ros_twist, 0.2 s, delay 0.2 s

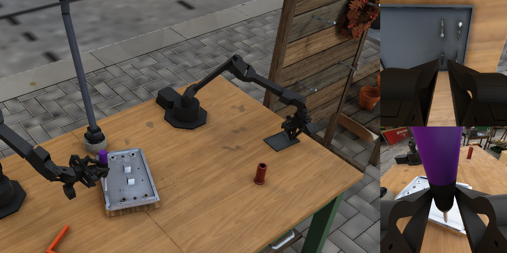R 325 -141 959, 1 93 -37, 100 -1 0, 31. L 494 757 785, 0 1 -100, 15 99 1, 12. Camera 1455 -764 2194, -58 52 -63, 63 77 7

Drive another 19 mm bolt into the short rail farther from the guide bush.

right_twist: {linear: {x: -0.002, y: -0.001, z: -0.012}, angular: {x: 0.00, y: 0.00, z: 0.00}}
right_gripper: {position: 0.021}
left_twist: {linear: {x: -0.002, y: -0.005, z: -0.022}, angular: {x: -0.01, y: 0.04, z: -0.02}}
left_gripper: {position: 0.012}
